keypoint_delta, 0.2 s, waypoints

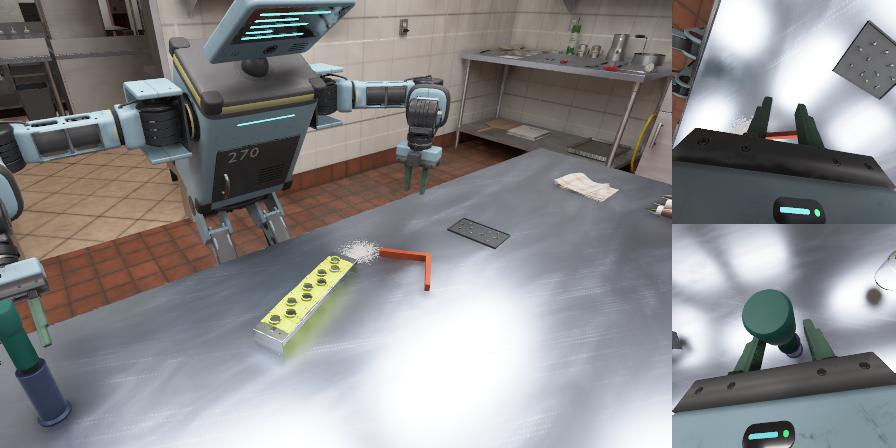R -462 448 421, 42 70 -57, -80 0 -59, 52. L 221 469 1027, 0 100 0, 87 0 -50, 33. Base. Camera 601, 0 49 87, 100 0 0

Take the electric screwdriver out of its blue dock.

R500500500468500476532500524 B500500500
